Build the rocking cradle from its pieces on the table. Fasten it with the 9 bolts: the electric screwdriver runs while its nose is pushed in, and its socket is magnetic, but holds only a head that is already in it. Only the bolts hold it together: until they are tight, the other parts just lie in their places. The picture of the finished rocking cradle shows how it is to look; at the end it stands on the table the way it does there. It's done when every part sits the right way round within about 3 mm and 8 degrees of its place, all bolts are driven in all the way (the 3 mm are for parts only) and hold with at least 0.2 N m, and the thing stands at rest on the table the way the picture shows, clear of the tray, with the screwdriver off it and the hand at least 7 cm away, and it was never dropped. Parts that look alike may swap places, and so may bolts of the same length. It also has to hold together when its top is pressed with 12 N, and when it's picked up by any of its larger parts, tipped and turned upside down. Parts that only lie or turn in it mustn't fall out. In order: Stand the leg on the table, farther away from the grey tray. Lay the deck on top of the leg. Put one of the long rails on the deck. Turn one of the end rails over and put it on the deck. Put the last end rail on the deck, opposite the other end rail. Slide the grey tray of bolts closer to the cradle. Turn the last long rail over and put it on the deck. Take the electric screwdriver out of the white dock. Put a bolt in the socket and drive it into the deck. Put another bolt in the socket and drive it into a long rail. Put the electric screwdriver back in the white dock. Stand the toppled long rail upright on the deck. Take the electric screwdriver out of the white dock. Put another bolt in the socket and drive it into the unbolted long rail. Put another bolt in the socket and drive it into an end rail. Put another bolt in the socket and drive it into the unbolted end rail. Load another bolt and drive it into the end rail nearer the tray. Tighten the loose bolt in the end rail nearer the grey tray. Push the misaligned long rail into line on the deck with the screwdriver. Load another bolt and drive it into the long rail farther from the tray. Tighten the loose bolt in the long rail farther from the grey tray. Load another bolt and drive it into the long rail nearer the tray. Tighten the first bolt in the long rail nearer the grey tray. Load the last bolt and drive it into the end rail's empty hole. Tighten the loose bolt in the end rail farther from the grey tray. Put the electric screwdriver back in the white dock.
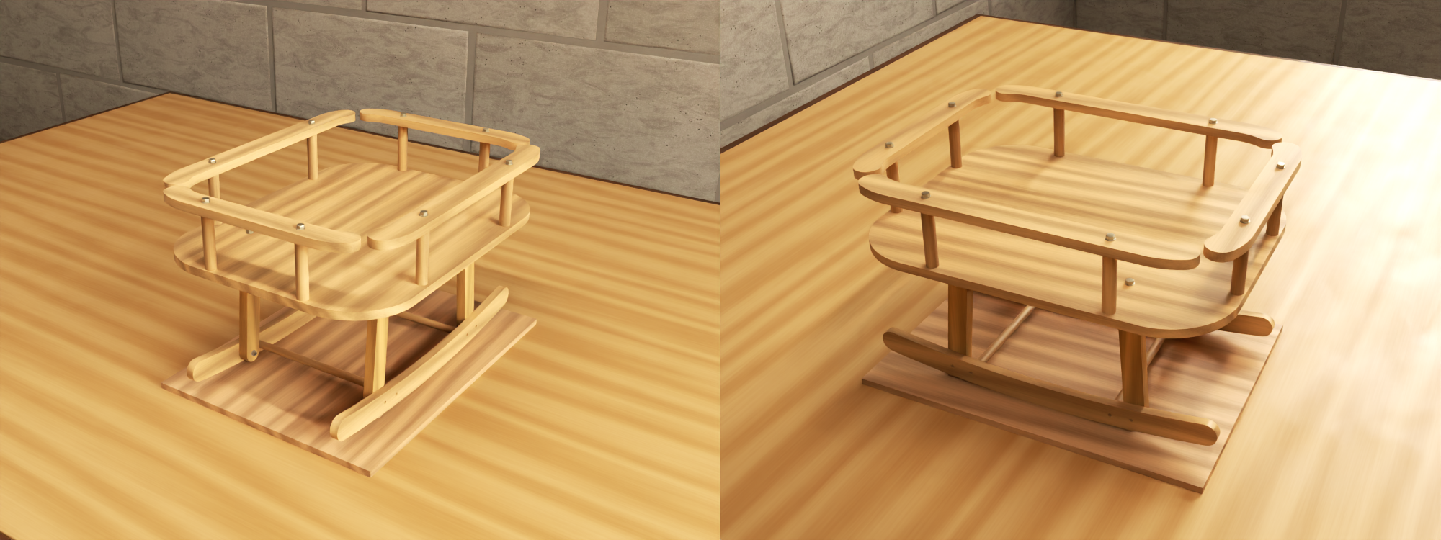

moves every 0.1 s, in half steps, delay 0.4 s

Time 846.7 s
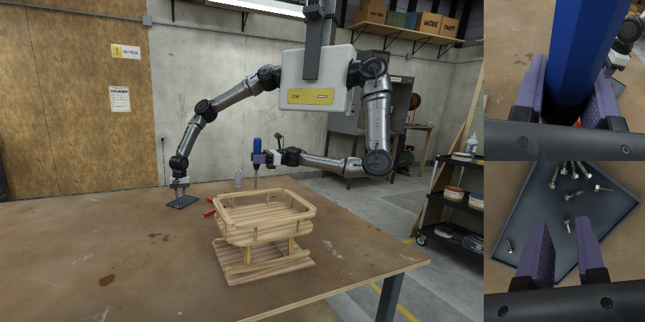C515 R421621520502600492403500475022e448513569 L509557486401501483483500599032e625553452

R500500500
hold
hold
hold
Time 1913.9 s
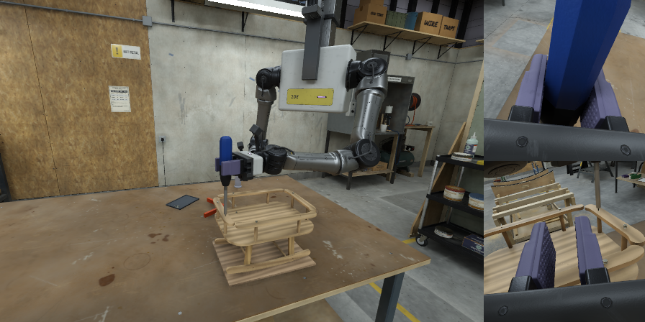C515 R500562452499483401400499501022e523561575 L481542397413501451451500587032e600542442

L499502501
hold
hold
hold
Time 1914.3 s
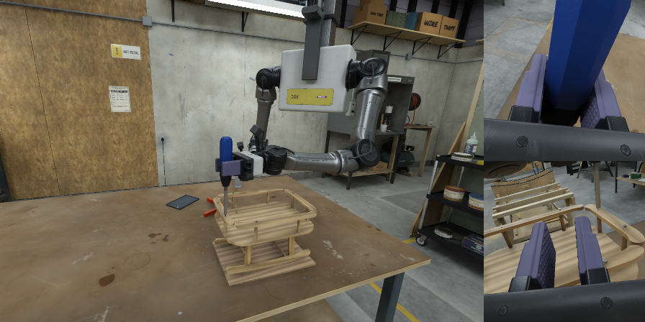C515 R500562452499483401400500501022e523561575 L481542397413501451451500587032e600542442

hold
hold
hold
hold
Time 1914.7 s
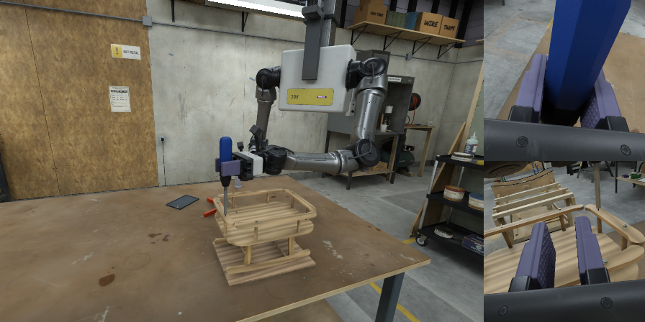C515 R500562452499483401400500501022e523561575 L481542397413501451451500587032e600542442

hold
hold
hold
hold
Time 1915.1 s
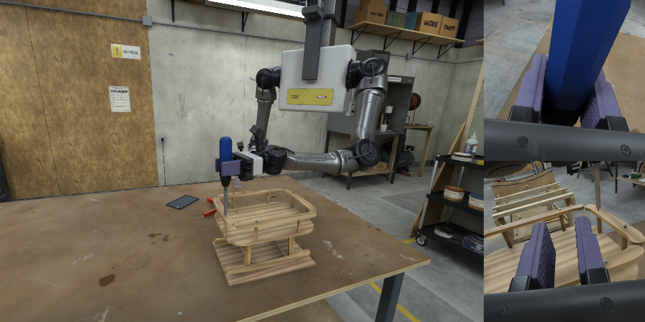C515 R500562452499483401400500501022e523561575 L481542397413501451451500587032e600542442

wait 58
L500502500
L500504500
L500506500
L500506500
hold
L501504501
hold
L501506501
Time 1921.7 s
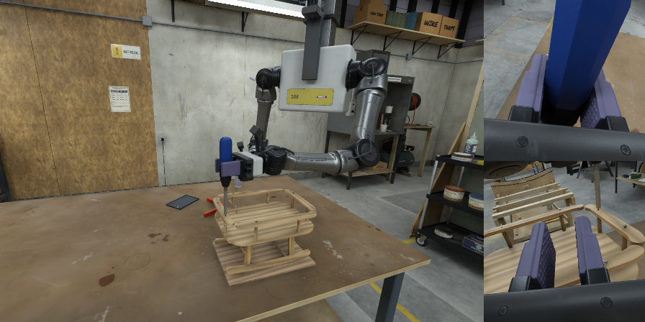C515 R500562452499483401400499501022e523561575 L481543397413501451451500587032e600542442

hold
hold
hold
hold
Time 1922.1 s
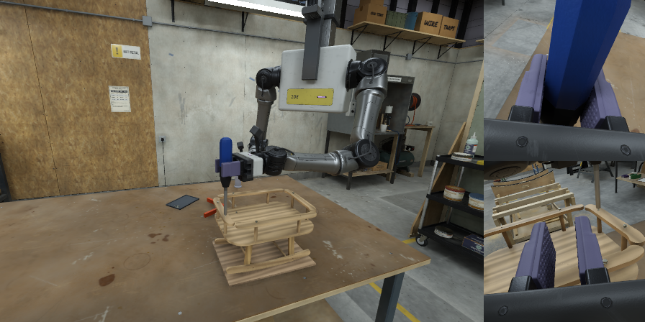C515 R500562452499483401400499501022e523561575 L481543397413501451451500587032e600542443

hold
hold
hold
hold
